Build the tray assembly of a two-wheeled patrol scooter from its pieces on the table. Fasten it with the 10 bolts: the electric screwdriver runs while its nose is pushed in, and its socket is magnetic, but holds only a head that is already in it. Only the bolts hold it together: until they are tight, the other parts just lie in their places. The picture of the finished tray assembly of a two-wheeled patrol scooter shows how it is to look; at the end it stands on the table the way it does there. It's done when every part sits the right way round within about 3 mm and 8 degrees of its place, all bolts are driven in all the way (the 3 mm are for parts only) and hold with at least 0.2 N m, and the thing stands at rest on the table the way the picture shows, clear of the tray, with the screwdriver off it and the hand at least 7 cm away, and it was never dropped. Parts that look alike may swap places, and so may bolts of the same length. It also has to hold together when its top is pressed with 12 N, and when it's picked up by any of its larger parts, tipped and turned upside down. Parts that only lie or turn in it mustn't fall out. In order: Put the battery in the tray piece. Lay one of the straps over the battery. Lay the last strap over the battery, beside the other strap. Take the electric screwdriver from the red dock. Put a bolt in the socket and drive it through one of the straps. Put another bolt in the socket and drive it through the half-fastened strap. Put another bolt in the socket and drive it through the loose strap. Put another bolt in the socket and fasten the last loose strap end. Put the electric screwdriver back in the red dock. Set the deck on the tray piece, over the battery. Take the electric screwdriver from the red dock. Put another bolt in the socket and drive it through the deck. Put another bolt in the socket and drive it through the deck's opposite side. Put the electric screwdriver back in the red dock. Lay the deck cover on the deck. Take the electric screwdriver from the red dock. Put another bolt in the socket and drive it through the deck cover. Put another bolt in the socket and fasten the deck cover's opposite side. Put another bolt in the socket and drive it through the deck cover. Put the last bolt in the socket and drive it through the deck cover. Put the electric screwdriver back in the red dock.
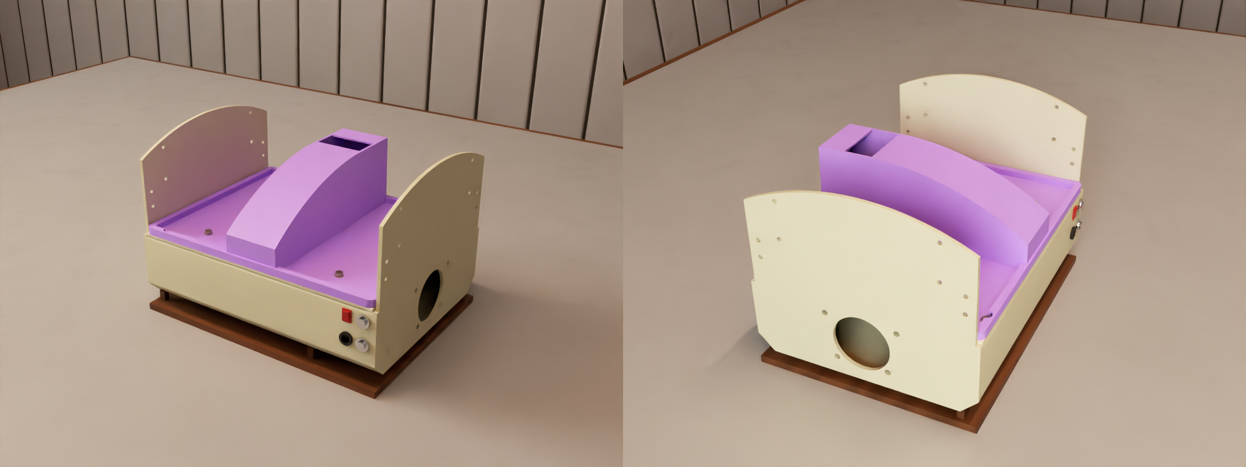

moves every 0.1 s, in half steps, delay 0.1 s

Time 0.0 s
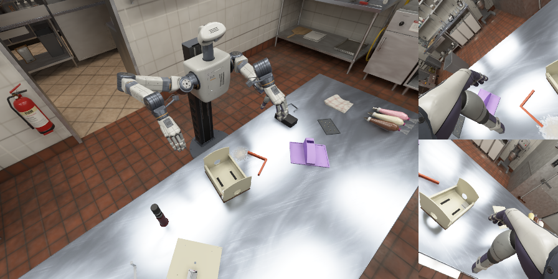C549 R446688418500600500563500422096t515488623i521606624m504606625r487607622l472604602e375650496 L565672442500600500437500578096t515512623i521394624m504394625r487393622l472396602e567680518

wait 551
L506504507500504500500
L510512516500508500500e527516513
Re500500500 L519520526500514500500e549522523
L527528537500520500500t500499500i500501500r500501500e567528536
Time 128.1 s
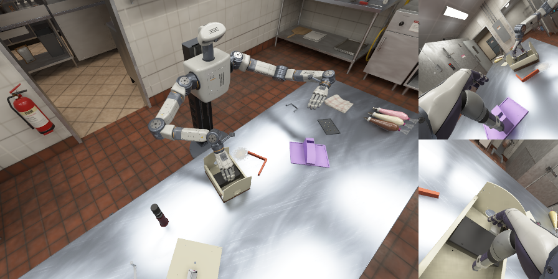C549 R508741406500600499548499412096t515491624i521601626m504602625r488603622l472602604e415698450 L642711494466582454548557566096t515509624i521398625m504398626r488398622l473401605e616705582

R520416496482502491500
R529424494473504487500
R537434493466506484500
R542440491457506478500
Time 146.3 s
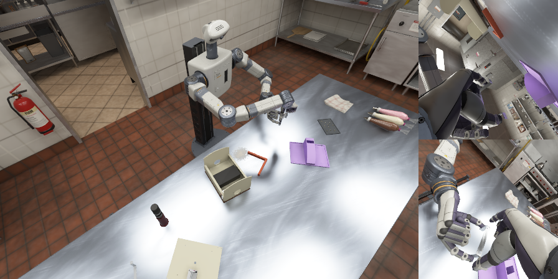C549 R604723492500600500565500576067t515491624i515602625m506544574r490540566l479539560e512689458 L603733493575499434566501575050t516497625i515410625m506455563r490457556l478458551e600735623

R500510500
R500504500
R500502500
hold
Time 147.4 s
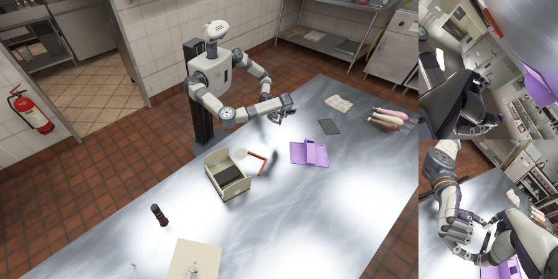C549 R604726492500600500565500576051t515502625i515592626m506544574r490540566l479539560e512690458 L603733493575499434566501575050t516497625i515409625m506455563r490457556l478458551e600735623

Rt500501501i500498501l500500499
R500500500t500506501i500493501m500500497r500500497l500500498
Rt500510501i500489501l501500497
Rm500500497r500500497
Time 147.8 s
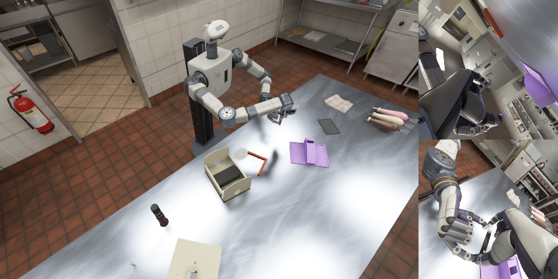C549 R604726492500600500565500576051t515502625i515591626m506544573r490540564l479539559e512690458 L603733493575499434566501575050t516497625i515409625m506455563r490457556l478458551e600735623

Rt501511500i501489500m500500497r500500497l501501497
Rm500500497r500500497
Rm500500497r500500497l500500498
Rm500500497r500500497l500500498
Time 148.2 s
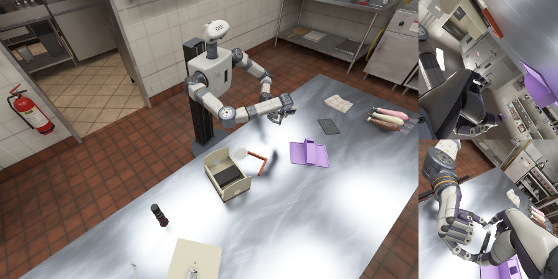C549 R604726492500600500565500576050t515502625i515591625m506544569r490540561l479540555e512690458 L603733493575499434566501575050t516497625i515409625m506455563r490457556l478458551e600735623

Rt500511501m500500497l500500498
Rm500500497r500501497l500501498
Rm500500497l500501498
Rt500511500
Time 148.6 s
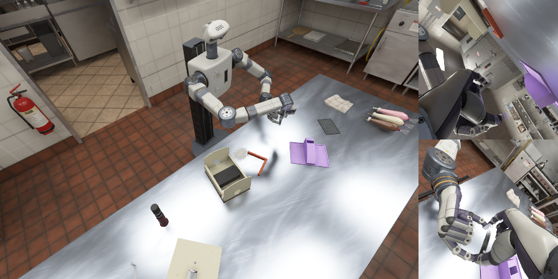C549 R604726492500600500565500576050t515502625i515591625m506544565r490541558l479540553e512690458 L603733493575499434566501575050t516497625i515409625m506455563r490457556l478458551e600735623

Rm500501498r500501499l500501499 Li500516500
Ri500489501l500501499
Rr499501499
Rr499501499
Rr500502499
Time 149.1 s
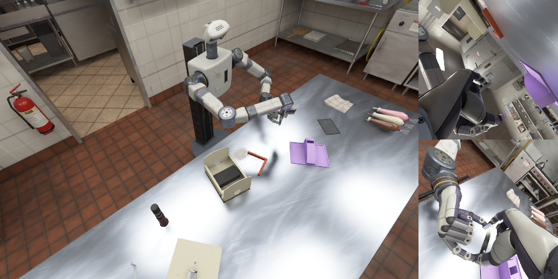C549 R604726492500600500565500576050t515503625i515591626m506545563r490542556l478542551e512690458 L603733493575499434566501575050t516497625i515410625m506455563r490457556l478458551e600735623

hold
Rr500501500 Lt500492500i500508500
Lt501500500i500501500
Lt500502500i500498500
Lt500504500i500496500
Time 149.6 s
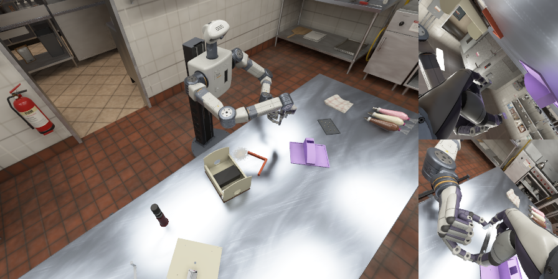C549 R604726492500600500565500576050t515503625i515591626m506545563r490543556l478542551e512690458 L603733493575499434566501575051t516498625i515408625m506455563r490457556l478458551e600735623

Lt499510500i500489500m500501503r500501502l500501501
Lm500501507r500503503l500502505
Lm500502507r500501505l500501504
Li500499500m500500506r500501503l501502504
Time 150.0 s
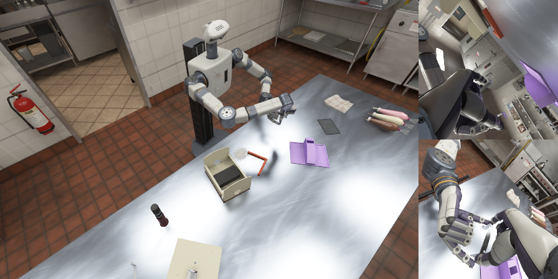C549 R604726492500600500565500576050t515503625i515591626m506545563r490543556l478542551e512690458 L603733493575499434566501575066t515508624i515398624m506456568r490459558l478460553e600735623

Lm500500505r500500502l501501504
Lr500501505l501501504
hold
Lr500500504
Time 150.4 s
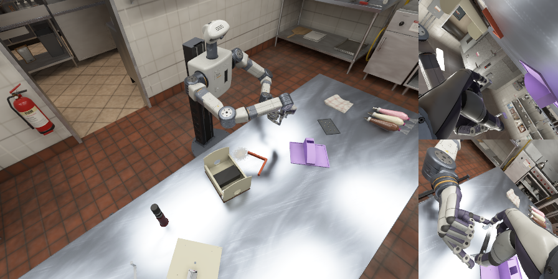C549 R604726492500600500565500576050t515503625i515591626m506545563r490543556l478542551e512690458 L603733493575499434566501575066t515509624i515397625m506457574r490460563l479461558e600735623

Lr500500502l500500501
hold
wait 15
Rt500510500 L496500503
L493500506
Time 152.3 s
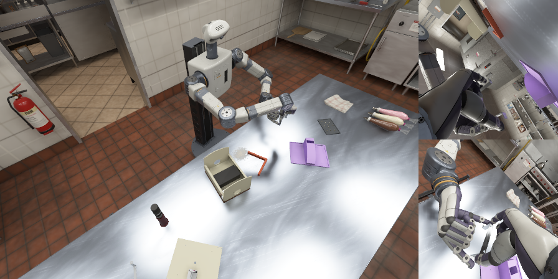C549 R604726492500600500565500576050t515503625i515591626m506545563r490543556l478542551e512690458 L603733493575499434566501575066t515509624i515397625m506457574r490460566l479461560e600735623

L489500508
L485498513
Rt500511501 L481498522502500501500
R498500499 L478496527503500504500
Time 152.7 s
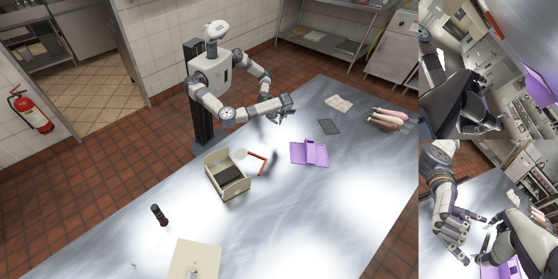C549 R604726492500600500565500576050t515502624i515591626m506545563r490543556l478542551e512690458 L600733496575499434566501575066t515509624i515397625m506457574r490460566l479461560e599735625

R494500495499504502500 L484494530504500506500
R486500487499510502500 L492490532506498511500
R473500476500516500500 L506486534511498519500
R460500463500524500500 L517480534513500524500
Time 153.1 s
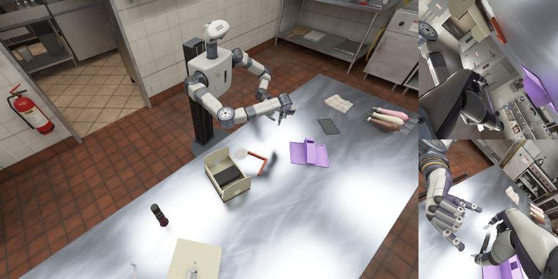C549 R602726490499600500569501572050t515502625i515591626m506545563r490543556l478542551e510690456 L597731503575507435565502576067t515509624i515397625m506457574r490460566l479461560e601732630

R446500450498532499500 L529478533515500529500
R435500441498540499500 L538476531518498533500
R429502436500544500500 L543476531520498534500
R427502435500546500500 L542478533520498534500
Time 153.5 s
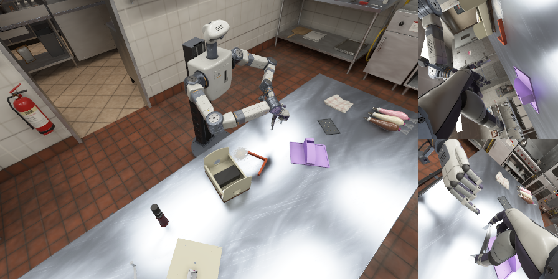C549 R590726479500600499585501552050t515502625i515591626m506545563r490543556l478542551e495690448 L604728510572531437564507577067t515509624i515397625m506457574r490460566l479461560e608717636

R429500431500548500500e403488472 L544476534520498534500
R430496432500546500500 L543474531519498535500
R431496435500546500500 L543476531519498535500
R430500436500548500500 L543478531519498535500
